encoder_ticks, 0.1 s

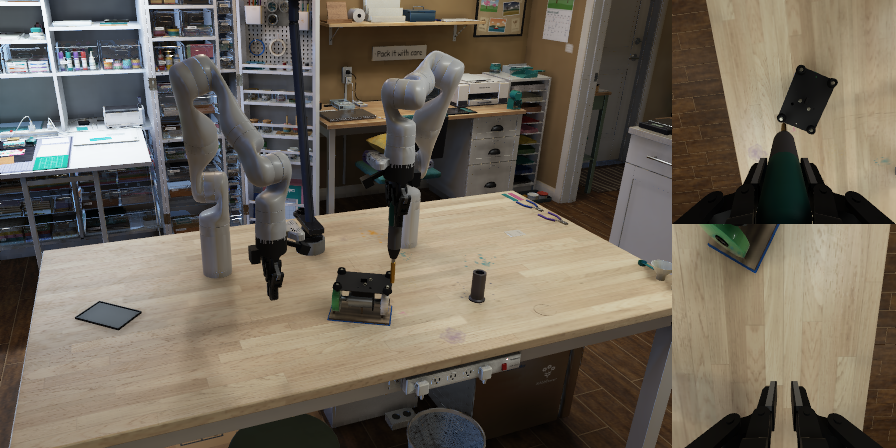R joints -13 32 -32 98 20 56 64, 503 -263 161, 0 0 -100, 100 1 0, 15. L joints 11 35 -39 64 21 87 52, 509 63 315, 0 -1 -100, -99 12 0, 36. Camera 1773 -578 891, -86 33 -39, 35 94 1
1900,2410,1682,3165,2275,2681,2771,15,2169,2442,1603,2780,2283,3042,2638,36

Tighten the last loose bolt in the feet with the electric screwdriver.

1900,2410,1681,3165,2275,2681,2771,15,2171,2443,1604,2776,2283,3045,2638,0
